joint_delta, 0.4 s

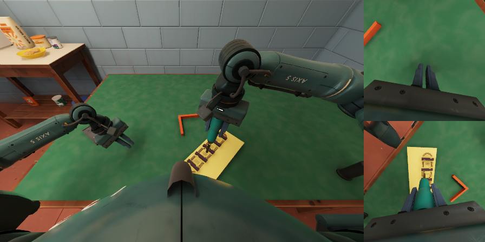R joints 89 37 -77 124 -84 101 -62, 343 -103 214, 1 1 -100, 50 86 1, 35. L joints 35 63 -47 113 -94 74 -97, 389 227 56, 1 -42 -91, -70 65 -31, 8. Torso joints 350. Base. Head 0 48. Camera 108 0 516, 67 0 -74, 0 -100 0

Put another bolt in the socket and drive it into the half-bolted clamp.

R501500501500501501500466 L560500494365485580243501 B500500500 E499500
